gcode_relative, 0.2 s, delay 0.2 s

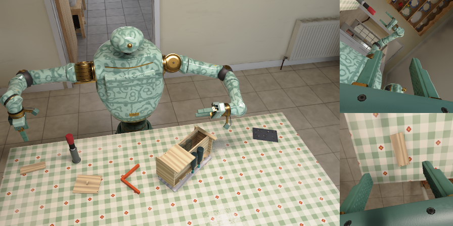R 346 -545 260, 0 0 -100, 99 14 0, 79. L 436 309 332, 0 -100 0, 50 0 86, 44. Base. Camera 1484 -54 1318, -73 15 -67, 19 98 1

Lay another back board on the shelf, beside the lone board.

T1 G91 G1 X-1.1 Y1.2 Z-30.4
